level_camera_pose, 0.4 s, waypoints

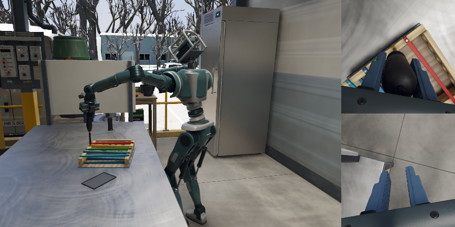R -186 345 2401, -23 93 30, 78 -1 63, 24. L -512 399 1517, -17 97 18, 74 1 67, 36. Base. Camera 1387, 0 22 97, 100 -1 0
R454586850477593530578499563024 L372600629483597518574501567036 B500500500

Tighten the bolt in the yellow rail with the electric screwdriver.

R453586850 L372602629484597518574500567001
